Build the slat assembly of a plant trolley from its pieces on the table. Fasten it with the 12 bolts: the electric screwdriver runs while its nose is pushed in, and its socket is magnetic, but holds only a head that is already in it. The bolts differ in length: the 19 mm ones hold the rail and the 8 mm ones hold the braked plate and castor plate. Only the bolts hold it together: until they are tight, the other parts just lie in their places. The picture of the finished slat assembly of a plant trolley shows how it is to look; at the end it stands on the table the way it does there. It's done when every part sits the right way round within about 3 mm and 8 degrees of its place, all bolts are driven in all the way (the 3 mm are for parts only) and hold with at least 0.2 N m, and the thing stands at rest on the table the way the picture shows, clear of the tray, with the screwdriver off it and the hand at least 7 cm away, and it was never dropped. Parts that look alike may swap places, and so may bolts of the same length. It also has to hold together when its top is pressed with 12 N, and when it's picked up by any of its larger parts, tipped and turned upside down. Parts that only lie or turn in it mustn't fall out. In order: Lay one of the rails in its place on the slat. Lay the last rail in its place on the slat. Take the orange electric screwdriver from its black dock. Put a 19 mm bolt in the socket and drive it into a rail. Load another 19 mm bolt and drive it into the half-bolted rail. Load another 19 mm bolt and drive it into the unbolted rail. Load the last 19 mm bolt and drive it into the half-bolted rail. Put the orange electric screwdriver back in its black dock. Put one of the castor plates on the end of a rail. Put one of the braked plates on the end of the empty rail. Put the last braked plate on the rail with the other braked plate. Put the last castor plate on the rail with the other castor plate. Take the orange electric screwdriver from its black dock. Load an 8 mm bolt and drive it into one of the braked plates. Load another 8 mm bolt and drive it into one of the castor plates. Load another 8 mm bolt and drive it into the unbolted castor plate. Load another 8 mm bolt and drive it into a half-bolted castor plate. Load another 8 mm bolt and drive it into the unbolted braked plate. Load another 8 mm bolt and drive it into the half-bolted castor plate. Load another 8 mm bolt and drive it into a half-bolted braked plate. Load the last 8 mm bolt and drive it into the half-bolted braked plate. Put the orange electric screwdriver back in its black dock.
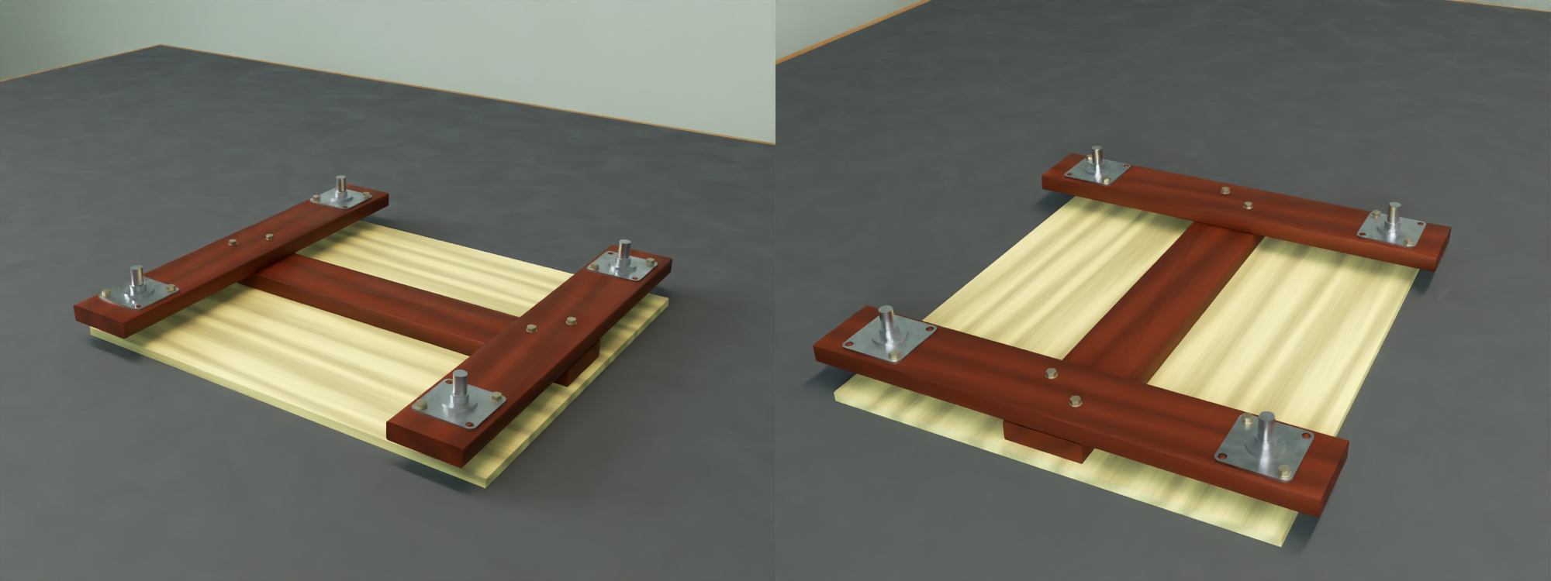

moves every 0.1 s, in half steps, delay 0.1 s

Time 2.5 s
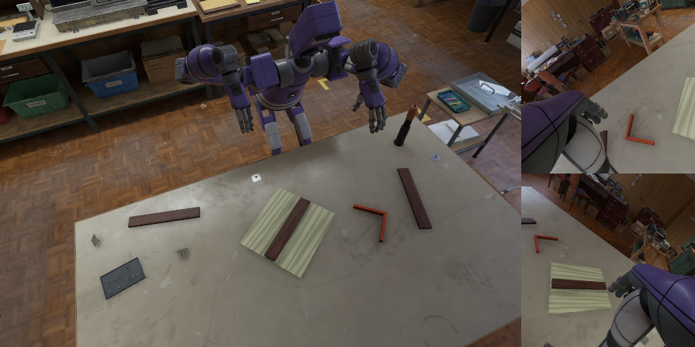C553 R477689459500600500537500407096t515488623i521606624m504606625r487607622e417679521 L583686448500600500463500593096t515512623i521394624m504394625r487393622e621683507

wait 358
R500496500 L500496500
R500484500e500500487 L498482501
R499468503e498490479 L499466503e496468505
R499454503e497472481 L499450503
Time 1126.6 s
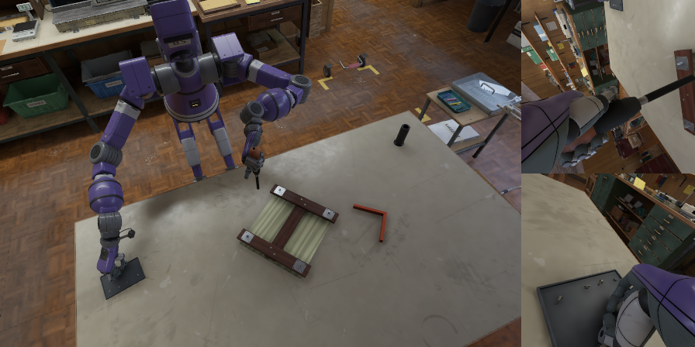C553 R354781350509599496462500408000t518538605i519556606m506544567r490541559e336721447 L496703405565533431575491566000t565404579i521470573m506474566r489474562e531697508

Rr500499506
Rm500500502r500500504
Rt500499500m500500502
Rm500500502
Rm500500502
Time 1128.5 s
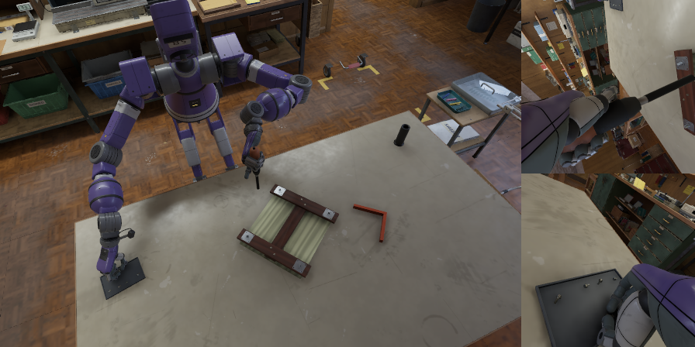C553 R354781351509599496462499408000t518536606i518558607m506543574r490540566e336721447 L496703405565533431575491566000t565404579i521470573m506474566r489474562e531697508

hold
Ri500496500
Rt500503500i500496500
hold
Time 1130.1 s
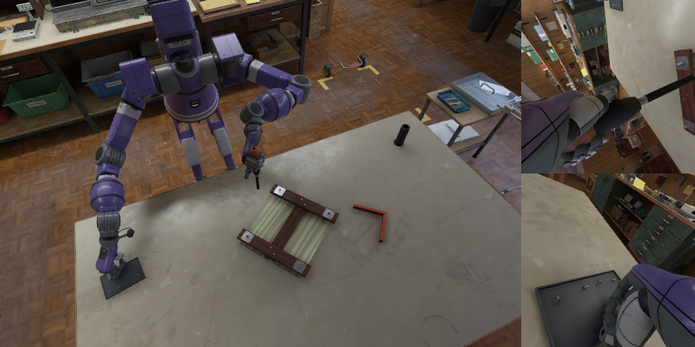C553 R354779351509599496462500408000t517540606i519552608m506543566r490541558e338725448 L496703405565533431575491566000t565404579i521470573m506474566r489474562e531697508

R500474500m500501499
R500478500r500501499
R500484500
hold
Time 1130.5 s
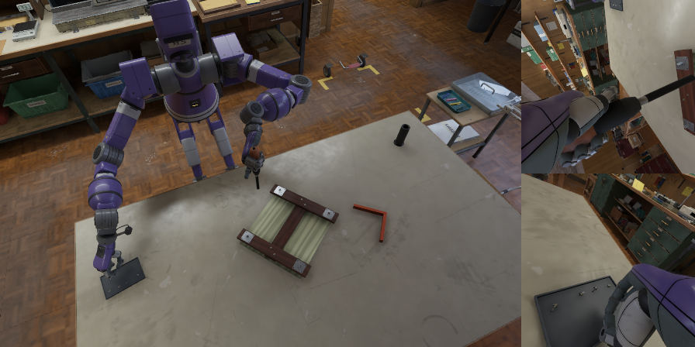C553 R354775351509599495462499408000t517540606i519552608m506544565r490542557e337724448 L496703405565533431575491566000t565404579i521470573m506474566r489474562e531697508

hold
hold
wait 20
Rt501503499
hold
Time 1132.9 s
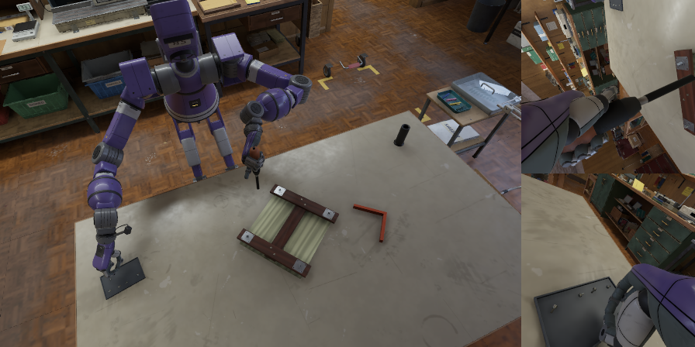C553 R354774351509599496462500408000t517540606i519552608m506544565r490542557e336724448 L496703405565533431575491566000t565404579i521470573m506474566r489474562e531697508

hold
hold
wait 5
R500498500
R500490500 L497500499501500502500
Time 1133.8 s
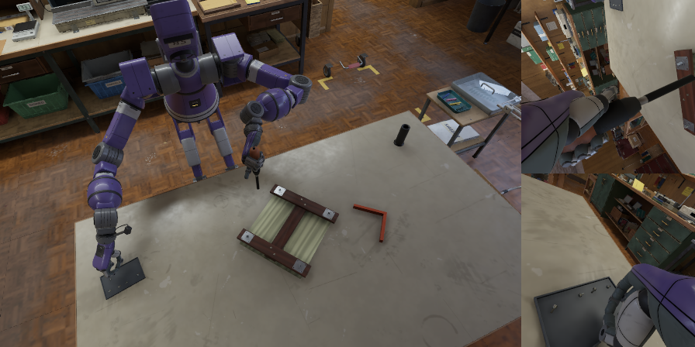C553 R354774351509599496462500408000t518540606i519552608m506544565r490542557e336724448 L496703405565533431575491566000t565404579i521470573m506474566r489474562e531697508

R501480502500498500500 L496500497502502504500
R507464505499492503500 L496500497
R515450512499484503500 L496498497504502503500
R526450520498474505500 L495498498504502503500
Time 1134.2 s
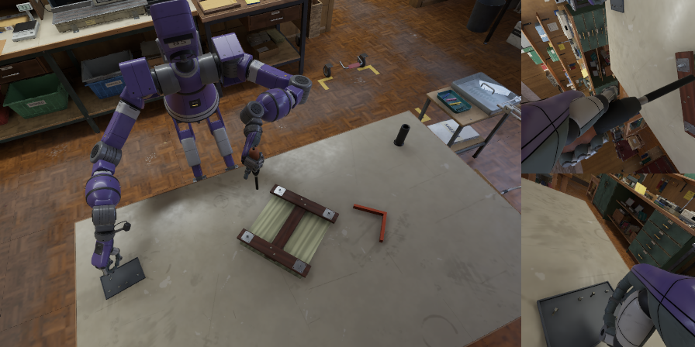C553 R355768351508600496465499406000t518540606i519552608m506544565r490542557e335723448 L495703405564534431575492565000t565404579i521470573m506474566r489474562e531697508

R536458526498466505500 L494498497502502504500
R541466526498462505500 L493498495503504505500
R541468526498462505500 L491498491505504504500
R542470528498462505500 L488498490505506506500
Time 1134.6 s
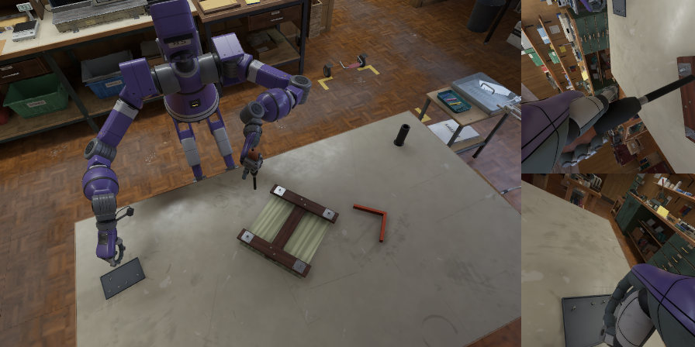C553 R362760357505600496490496401000t518540606i519552608m506544565r490542557e330721451 L494703404561537430577492563000t565404579i521470573m506474566r489474562e530697507

R541468526498462505500 L487500489506506508500
R541468526498462505500 L487500489506508508500
R542468528498462505500 L486500487506508508500
R542472528497462504500 L485500485506508508500
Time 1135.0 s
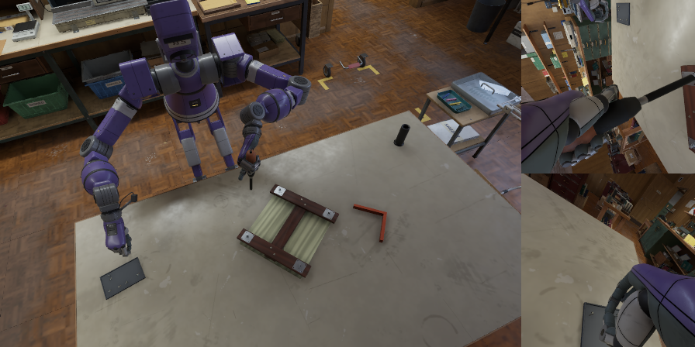C553 R371753362502600495518495402000t518540606i519552608m506544565r490542557e326718452 L491703401556543429580493559000t565404579i521470573m506474566r489474562e530696504

R539474527496460505500 L483498484507508510500
R539476527496462505500e490484498 L481500485507510510500
R540480529496462505500 L483500484507510510500
R543482530497462504500 L484500482507508510500
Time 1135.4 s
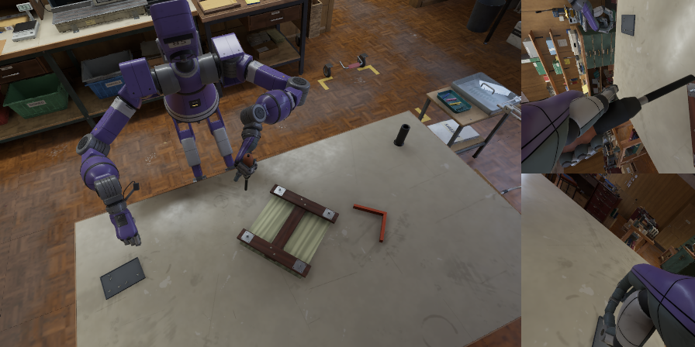C553 R379748367500600492542493410000t518540606i519552608m506544565r490542557e324716452 L488704398549549428584495554000t565404579i521470573m506474566r489474562e528695501

R543484530497462504500 L484498482507508510500
R540486529495462503500 L484500483507510510500
R540488529494462501500 L484500486507510510500
R540490529494462501500 L485500488507508510500
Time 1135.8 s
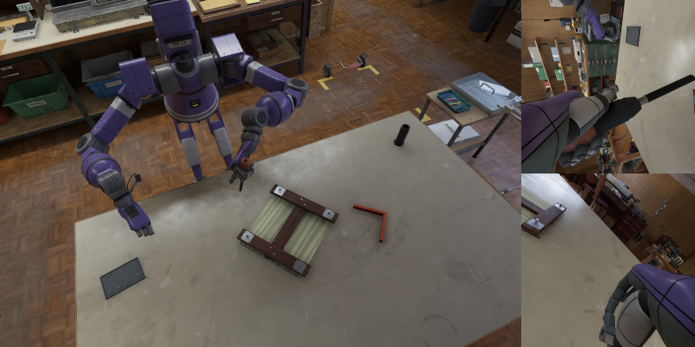C553 R389744374499599488569492428000t518540606i519552608m506544565r490542557e324715451 L484704394540556428588499548000t565404579i521470573m506474566r489474562e526694498

R540492529494462501500 L484498486508508511500e493488486
R539494527494462501500 L484498486507510510500
R539496527494462501500 L485498485507510510500
R542498528494460501500 L485500485507508510500
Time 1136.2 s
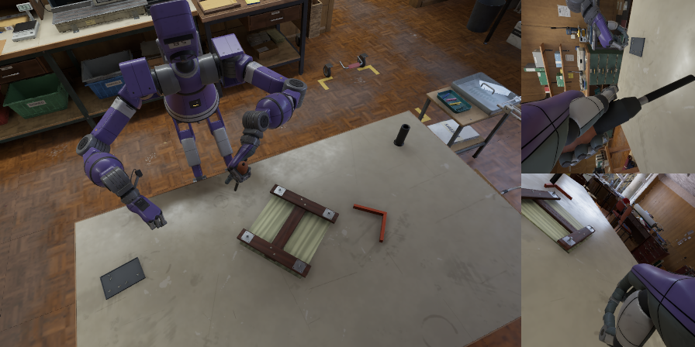C553 R397743380502599483586490451000t518540606i519552608m506544565r490542557e325715451 L480705391531562428591503542000t565404579i521470573m506474566r489474562e524692495

R540500529493462499500 L484500483507508510500
R538500530492464497500 L485500485507508510500
R537500528492464497500 L485498485506508508500
R540500529491462496500 L485500485506508508500
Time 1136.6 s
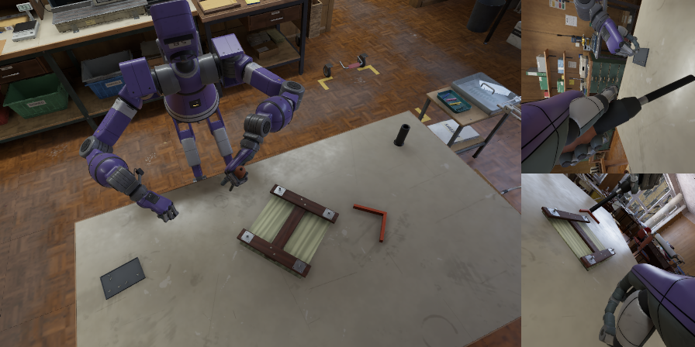C553 R406743386508597479597487477000t518540606i519552608m506544565r490542557e328717449 L476705387523568430593507537000t565404579i521470573m506474566r489474562e521692491

R537498528490464494500 L486500487506508508500
R536498531489464492500 L487500489506506508500
R536496531488464490500 L487498489505506506500
R536498531487466489500 L488500490505506506500
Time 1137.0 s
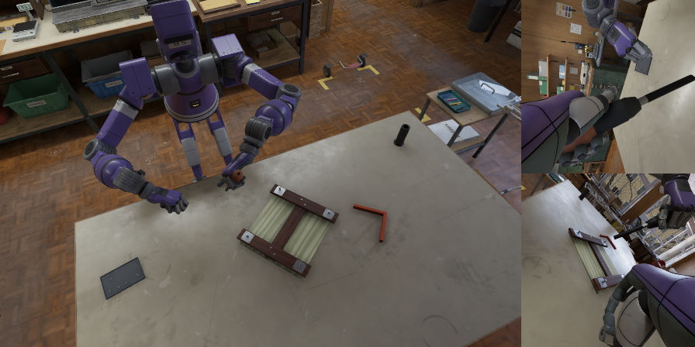C553 R414742391517595475599483502000t518540606i519552608m506544565r490542557e331719449 L473705384516571432594510532000t565404579i521470573m506474566r489474562e518692487

R538498530486466487500 L489500492505506506500
R536498526485466485500 L489502492505506504500
R534500525487468484500 L489502492505504504500
R534500525486470482500 L488504495505504504500
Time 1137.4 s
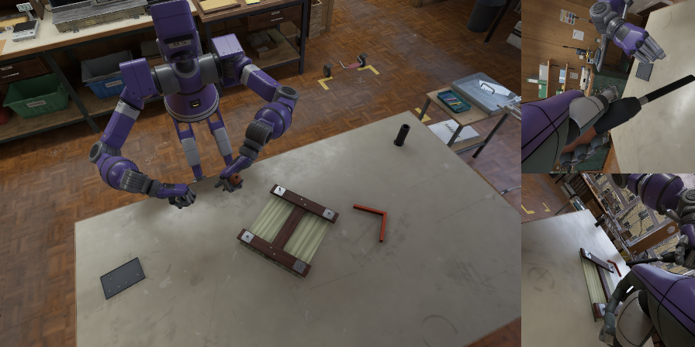C553 R424741398535589472591475533000t518540606i519552608m506544565r490542557e334723449 L470706382509574434595513528000t565404579i521470573m506474566r489474562e515693485

R535500524485470481500 L487504498503504505500
R534500525485470481500 L488506499502502504500
R531498524485470481500 L488506502504502503500
R531498524485470481500 L488508504
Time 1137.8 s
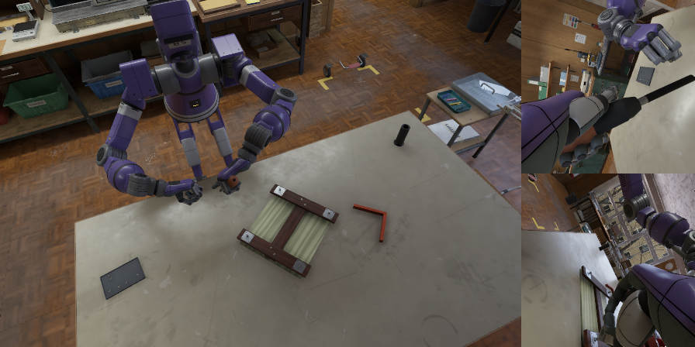C553 R431741403551582472579468552000t518540606i519552608m506544565r490542557e338728450 L468707382506575435595515527000t565404579i521470573m506474566r489474562e514694483

R531498524487470480500 L489508506501502502500
R532496522487472480500 L490508507501502502500
R531498520486472482500 L490506507
R528498519487474484500 L492506506
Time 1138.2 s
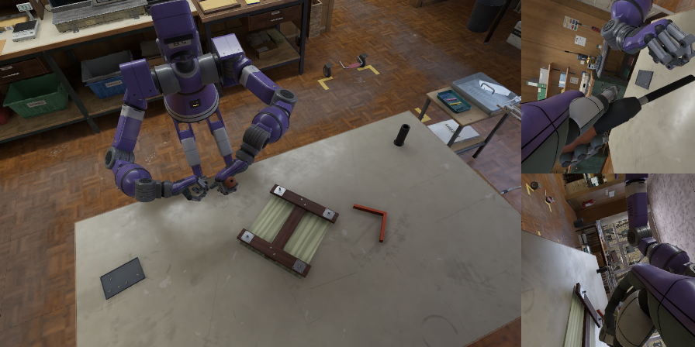C553 R438740408568570478560464571000t518540606i519552608m506544565r490542557e344732450 L466709383504576435595516525000t565404579i521470573m506474566r489474562e513695483

R527498517490478485500e527504495 L494506505e504496503
R521500514492482489500 L496504505
R515500512493486490500 L495500503
R511500508495490494500 L495502503
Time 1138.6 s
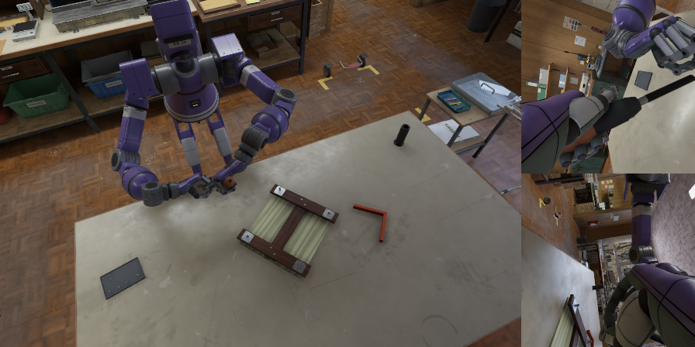C553 R444739412579559485542465584000t518540606i519552608m506544565r490542557e350734449 L464711384504576435595516525000t565404579i521470573m506474566r489474562e514695484

R509498504496494497500
L499500503
hold
hold
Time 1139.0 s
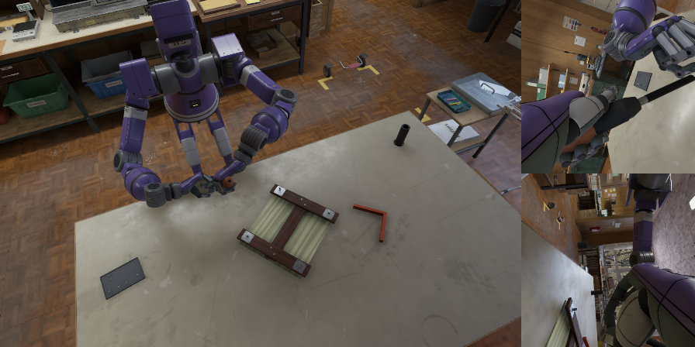C553 R446739413581557487538466586000t518540606i519552608m506544565r490542557e353734449 L464711384504576435595516525000t565404579i521470573m506474566r489474562e514695484

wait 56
R502500499
R506500499
R512498496
R515496494
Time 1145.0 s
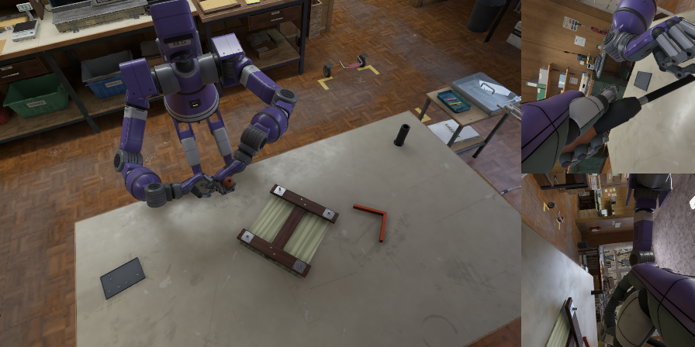C553 R447739413581558487538466586000t518540606i519552608m506544565r490542557e353734449 L464711384504576435595516525000t565404579i521470573m506474566r489474562e514695484

R514496493
R511494494
R505492497
R502494499
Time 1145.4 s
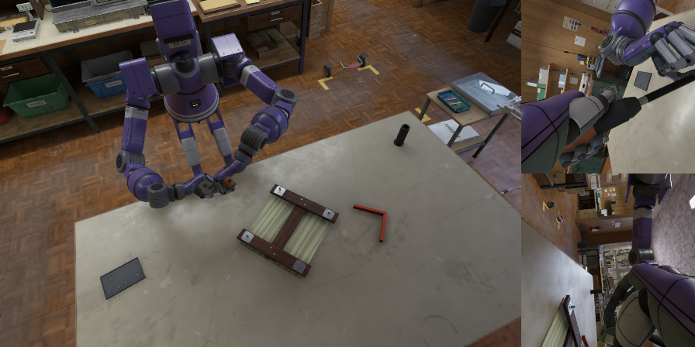C553 R449738412581558487538466586000t518540606i519552608m506544565r490542557e356733447 L464711384504576435595516525000t565404579i521470573m506474566r489474562e514695484

R501494497
hold
R501496497
hold
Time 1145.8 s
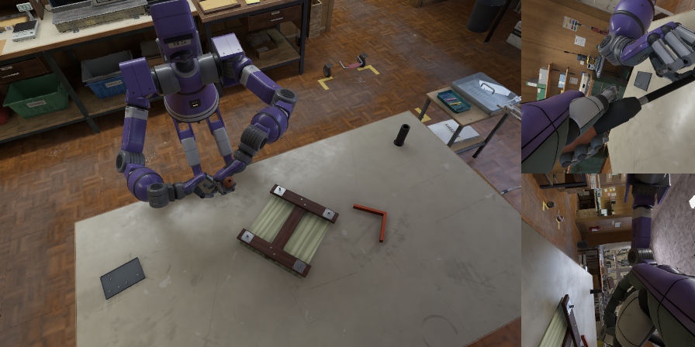C553 R450737411581558487538466586000t518540606i519552608m506544565r490542557e357733447 L464711384504576435595516525000t565404579i521470573m506474566r489474562e514695484

R502496499
L498500501
hold
hold
hold
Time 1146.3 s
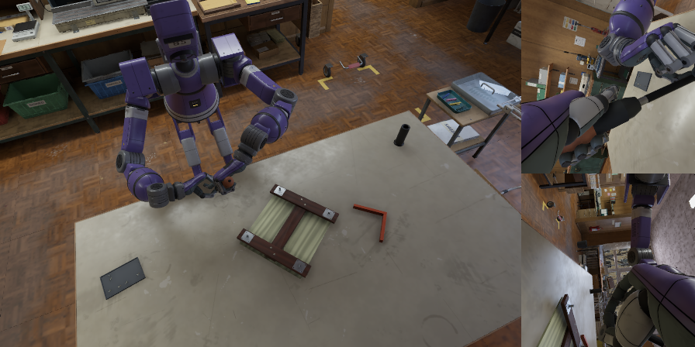C553 R450737411581558487538466586000t518540606i519552608m506544565r490542557e357732446 L464711384504576436596516525000t565404579i521470573m506474566r489474562e514695484

hold
hold
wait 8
R500498500498506501500t499503498 L501498502504494498500
R498498501494512505500 L504500503506486495500
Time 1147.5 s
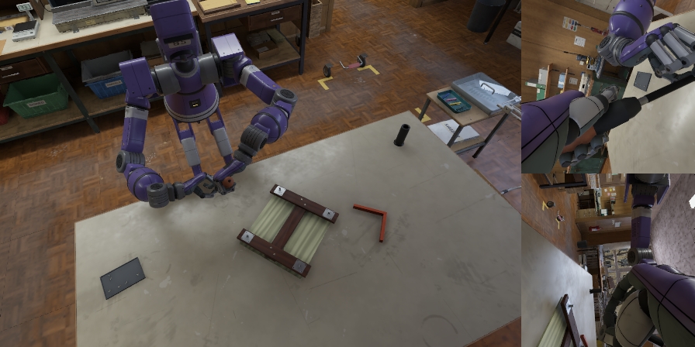C553 R450737411581558487538467586000t518540606i519552608m506544565r490542557e357733446 L464711384504577436595516525000t565404579i521470573m506474566r489474562e514695484

R499498503493516508500 L505498504507482492500
R501498502493518508500 L505498504508482489500
R504498503493518508500 L505498504509482491500
R504498503492518511500 L505500504507482492500
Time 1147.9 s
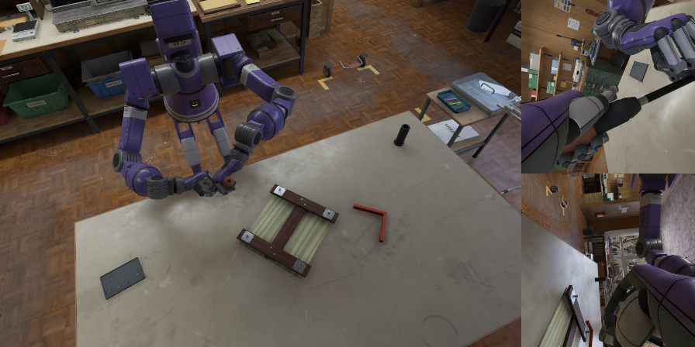C553 R450736411575561474550473582000t518540606i519552608m506544565r490542557e353733448 L465711385517579441593508537000t565404579i521470573m506474566r489474562e514692483

R502498504494516510500 L505500504507482492500
R502498504493516508500 L505498504507482492500
R502498504493516508500 L505498504509482491500
R502498504491518509500 L505498504509482491500
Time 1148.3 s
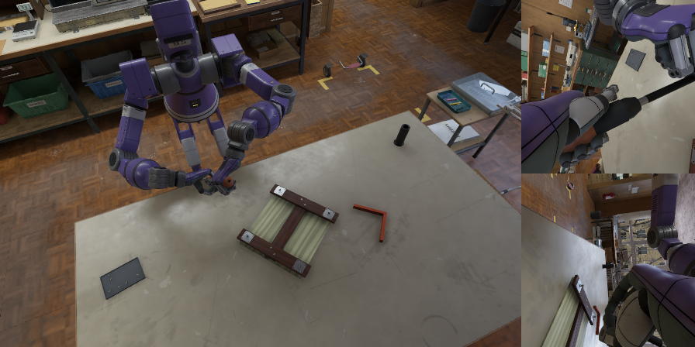C553 R450736411566564462562482576000t518539606i519552608m506544565r490542557e349732448 L467712386529581448587500549000t565404579i521470573m506474566r489474562e513688482

R498498501491518509500 L505498504507482492500
R497498499493516508500 L505498504506482490500
R500498500493516508500 L505498504506480490500
R500500500493516508500 L505498504507482492500
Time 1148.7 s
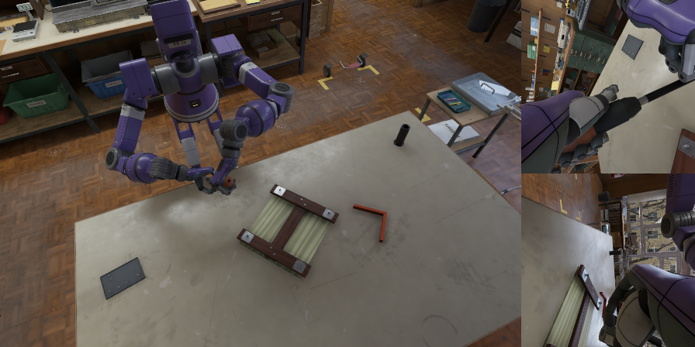C553 R449736410557566450572490569000t518539606i519552608m506544565r490542557e347731449 L468712387541581457580491559000t565404579i521470573m506474566r489474562e511685480

R499500498497506504500 L501498502503494496500
R502500499503492496500 L497498499497508504500
R502502499507484492500 L495500496493514508500
R503500501509482491500 L495500496491516509500
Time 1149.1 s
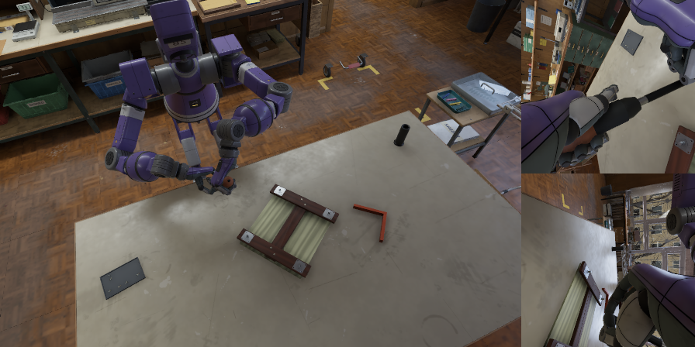C553 R449736410555566448574492567000t518539606i520552608m506544565r490542557e346731448 L469711387543581459578489561000t565404579i521470573m506474566r489474562e509684479

R501500502509482491500 L494498497492518511500
R500498504507484492500 L494498497492518511500
R499498503507484492500 L495500496492516511500
R497498499507482492500 L495500496492516511500e510510511
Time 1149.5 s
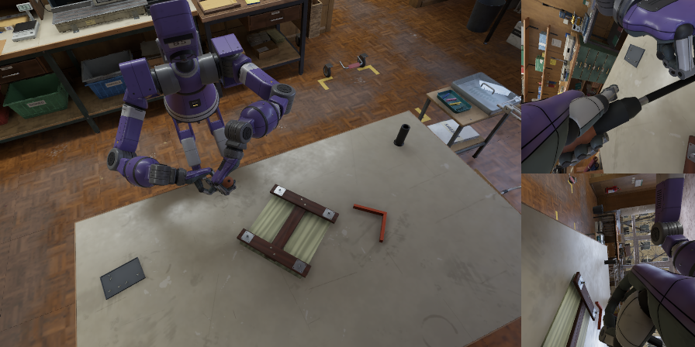C553 R450736411565564460564483575000t518539606i520552607m506544565r490542557e348732448 L467712386531581450586498551000t566404579i521470573m506474566r489474562e512687481

R496498497509482491500 L495500496491516509500
R498500496508484489500 L495498498491516509500
R500502496507484492500 L495500498493516508500
R499502494507484492500 L495498498491516509500
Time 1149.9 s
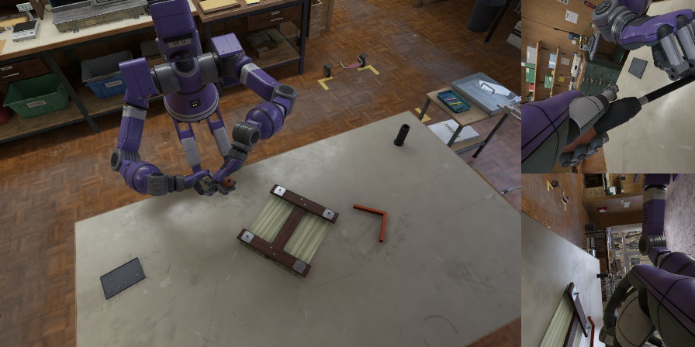C553 R450736411575561474551473582000t518539606i520552608m506544565r490542557e351732448 L465711385518579442592508538000t565404579i521470573m506474566r489474562e514690483

R500502496507482492500 L495500498492516511500
R501502497507484492500 L496498497494516510500
R502500499504488495500 L496498497497512506500
hold
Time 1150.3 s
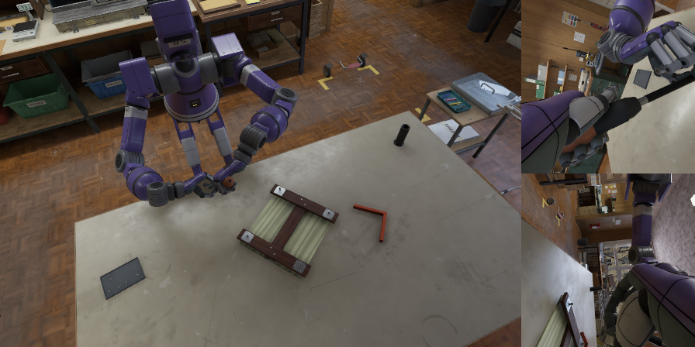C553 R450736411581557486538466586000t517540606i520552608m506544565r490542557e356732447 L464711384505577436595516527000t565404579i521470573m506474566r489474562e514694484

R500498500500500500500
L499498503500500500500
hold
R501500502
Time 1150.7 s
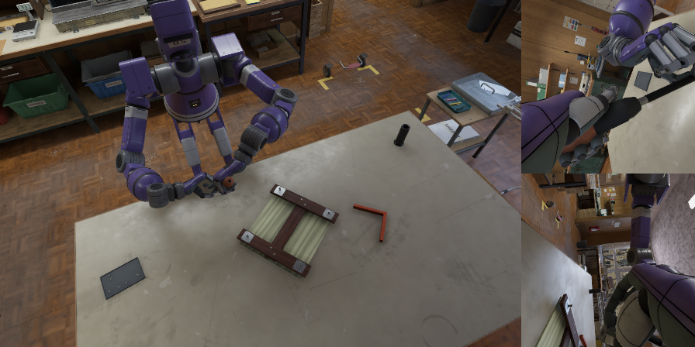C553 R450736411581557487538466586000t517539606i520552608m506544565r490542557e357732446 L464711384504576436595516525000t565404579i521470573m506474566r489474562e514695484

hold
hold
R498500501
hold
R500500500
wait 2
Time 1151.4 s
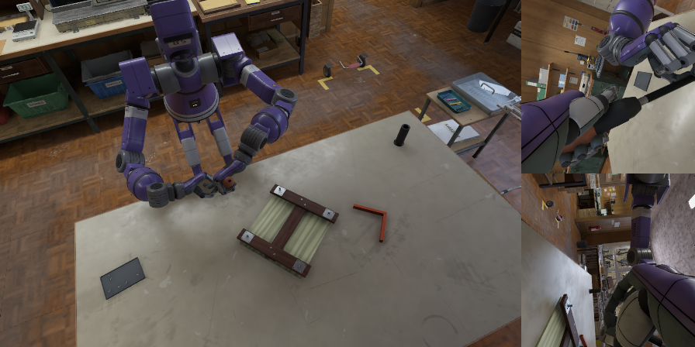C553 R450736411581557487538466586000t517539606i520552608m506544565r490542557e357732446 L464711384504576436595516525000t565404579i521470573m506474566r489474562e514695484

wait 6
R499502503i500498498
R497506504t500503499m500500501r500500501
R497508504
R497508504t501502500i500498499 L500496500
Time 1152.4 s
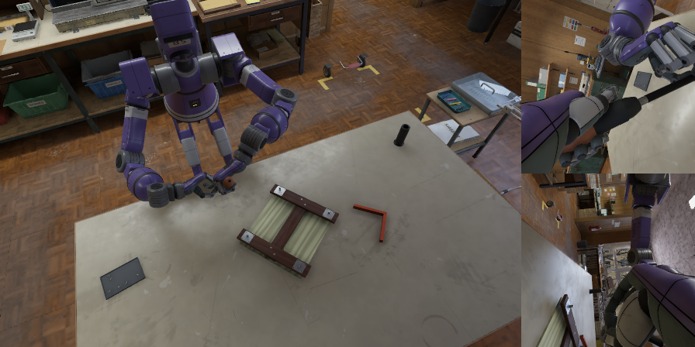C553 R450737411581557487538466586000t517540606i519552607m506544565r490542558e356732447 L464711384504576436595516525000t565404579i521470573m506474566r489474562e514695484

R497508504m500500501r500500501
R497508504
R496506502t500502499m500500502r500499501
R496504502i500498499
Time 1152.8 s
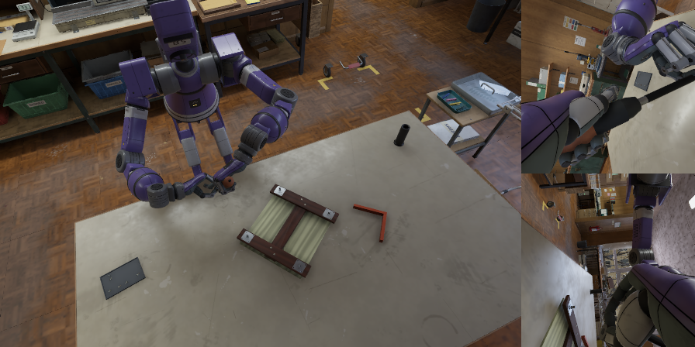C553 R449739412581557487538466586000t518541606i519551607m506544566r490542559e356733448 L464711384504576436595516525000t565404579i521470573m506474566r489474562e514695484

Rm500500501
hold
hold
hold
hold
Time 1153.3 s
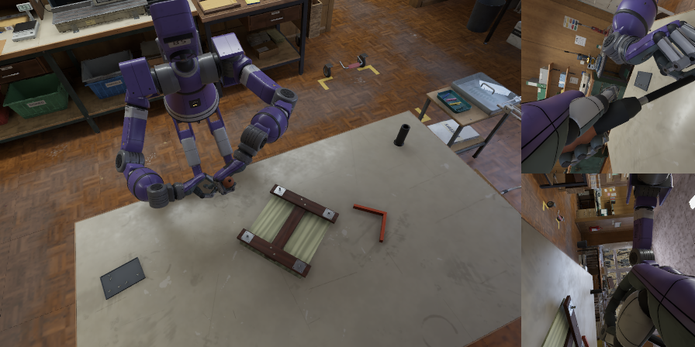C553 R449739412581557487538466586000t518541606i519551607m506544567r490541559e355734448 L464711384504576436595516525000t565404579i521470573m506474566r489474562e514695484

hold
hold
hold
hold
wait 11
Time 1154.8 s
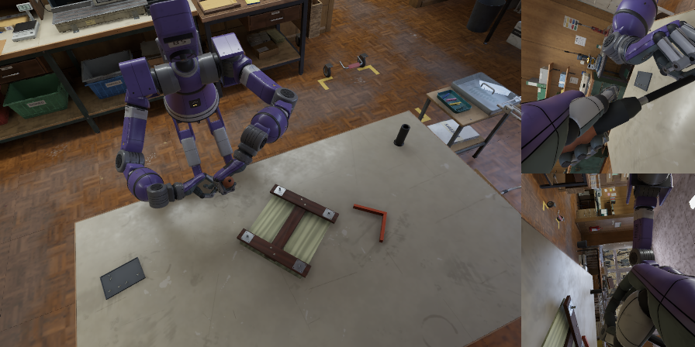C553 R449739412581557487538466586000t518541606i519551607m506544567r490541559e355734448 L464711384504576436595516525000t565404579i521470573m506474566r489474562e514695484

hold
hold
hold
hold
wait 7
